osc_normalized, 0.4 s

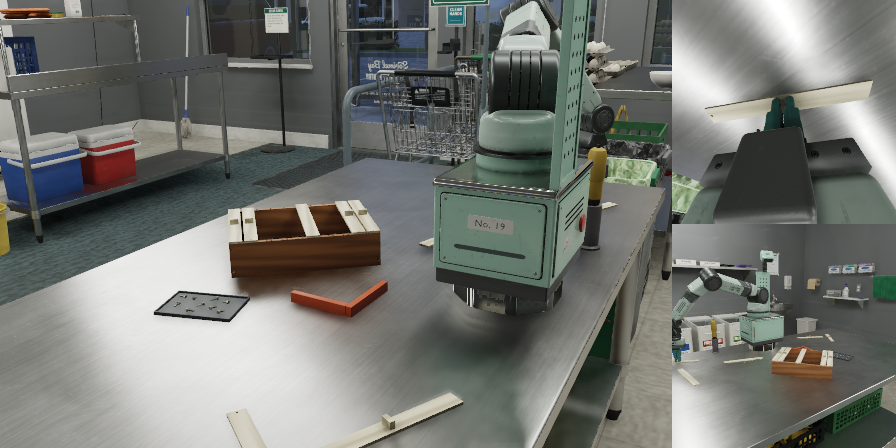R -20 -563 22, 0 0 -100, 43 90 0, 7. Camera -332 1118 513, 51 -80 -31, -85 -53 -3

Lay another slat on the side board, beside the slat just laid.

[0.122, 0.153, 0.360, -0.003, -0.002, 0.379, 1.00]
